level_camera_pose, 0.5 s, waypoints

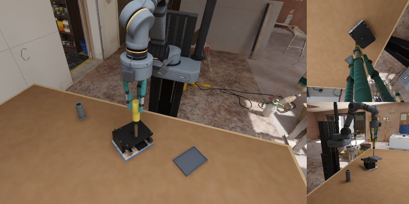R -34 401 468, 0 100 0, -68 0 74, 34. Base. Camera 704, 5 63 78, 100 -8 0
R492600367500600500432500574034 B500500500

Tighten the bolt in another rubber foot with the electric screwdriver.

R483601360500600499427500568000
